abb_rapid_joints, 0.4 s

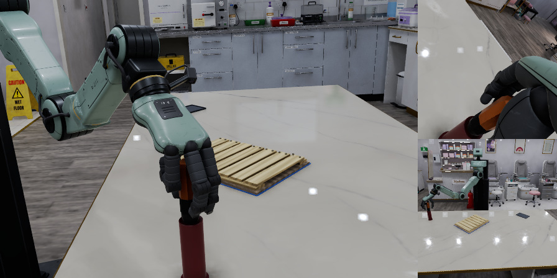R joints 34 46 80 -8 -87 9, 694 -432 154, 2 -4 -100, 69 -72 4, 56, tips 19 18 148, 31 94 150, 8 94 150, -13 48 79. Torso joints 510. Base. Camera 870 -999 445, -23 92 -32, 97 22 -5
MoveAbsJ [34.2,46.0,79.9,-8.2,-87.2,9.0], vmax, fine, tool0;
g_MoveTo 56.3;
Set_thumb [18.9,18.4,148.3];
Set_index [30.6,93.8,150.3];
Set_middle [7.7,93.7,149.8];
Set_ring [-13.2,48.4,79.2];
Set_torso [510.4];
Set_base [0.0,0.0,0.0];

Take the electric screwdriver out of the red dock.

g_MoveTo 42.8;
Set_thumb [19.5,25.5,149.0];
Set_index [30.6,84.6,150.3];
Set_middle [7.7,86.2,149.8];
Set_ring [-13.2,48.4,79.3];
